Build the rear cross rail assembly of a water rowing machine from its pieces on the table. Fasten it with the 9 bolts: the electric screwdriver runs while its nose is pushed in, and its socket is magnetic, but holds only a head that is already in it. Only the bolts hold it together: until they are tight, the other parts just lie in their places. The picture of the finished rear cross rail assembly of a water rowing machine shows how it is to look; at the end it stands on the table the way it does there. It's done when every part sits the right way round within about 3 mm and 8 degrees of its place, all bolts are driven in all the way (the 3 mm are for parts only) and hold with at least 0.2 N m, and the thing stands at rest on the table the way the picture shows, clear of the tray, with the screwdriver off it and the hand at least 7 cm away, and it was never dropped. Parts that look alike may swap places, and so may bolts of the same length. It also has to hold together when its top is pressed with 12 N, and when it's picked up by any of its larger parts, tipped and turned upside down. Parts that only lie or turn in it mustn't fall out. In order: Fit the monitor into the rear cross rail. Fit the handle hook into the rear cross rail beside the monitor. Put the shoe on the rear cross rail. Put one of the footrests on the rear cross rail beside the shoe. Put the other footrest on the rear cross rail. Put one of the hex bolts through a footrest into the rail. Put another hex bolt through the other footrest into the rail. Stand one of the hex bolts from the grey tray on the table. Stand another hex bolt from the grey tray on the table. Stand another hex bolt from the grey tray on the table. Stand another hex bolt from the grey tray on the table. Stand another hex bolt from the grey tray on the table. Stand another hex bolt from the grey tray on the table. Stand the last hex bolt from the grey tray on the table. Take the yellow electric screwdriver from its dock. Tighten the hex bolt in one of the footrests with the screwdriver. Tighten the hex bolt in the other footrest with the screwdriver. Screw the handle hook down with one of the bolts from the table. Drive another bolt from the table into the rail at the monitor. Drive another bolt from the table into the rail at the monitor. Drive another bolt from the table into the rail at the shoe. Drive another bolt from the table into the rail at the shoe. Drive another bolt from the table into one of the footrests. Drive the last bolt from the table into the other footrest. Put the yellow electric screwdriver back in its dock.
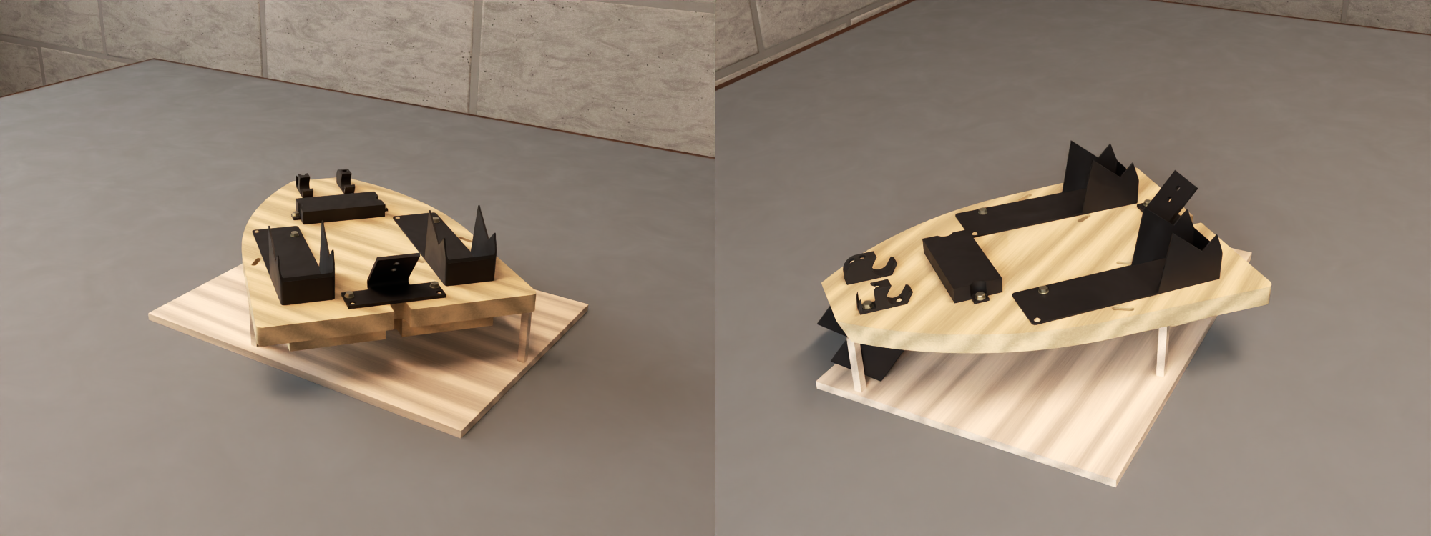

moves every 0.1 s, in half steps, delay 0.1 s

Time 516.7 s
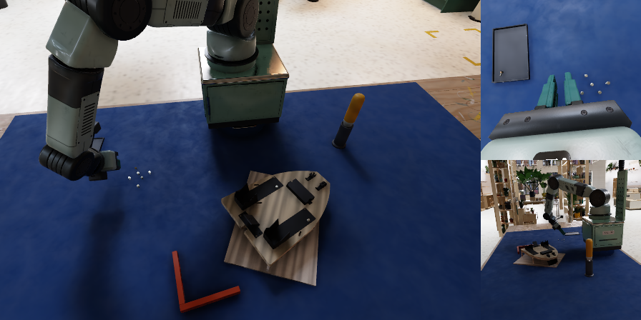C550 R402649372499586552600497506018e443532366

R410504515448552505500
R408504519447554511500
R405502521450552517503
R409504523454550519500
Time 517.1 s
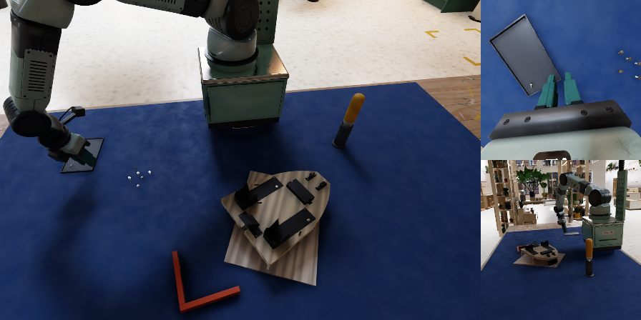C550 R380650376504599511593500464018e425528387

R428508521465540517500
R451512518477528513500
R473512511486516508503
R491506505495506504503
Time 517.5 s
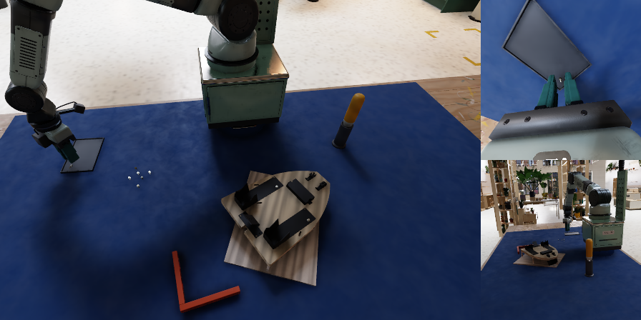C550 R370652380497600495585500448021e418528400

R500500500498500501496
R502500499
hold
hold
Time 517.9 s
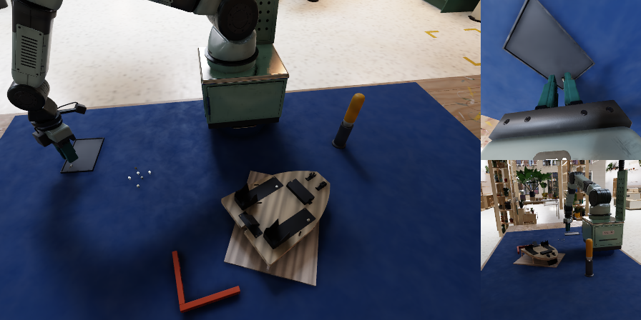C550 R371652380497600495585500448017e418527400

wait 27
R500500500502500499494
R500506497502498499500
R500512497500496500500
R500516497
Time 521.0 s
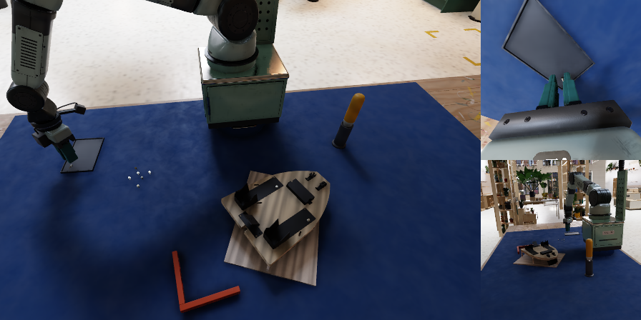C550 R371653379497600496586500449011e418529399

R500518500
R502518499
R500514500
R499512498
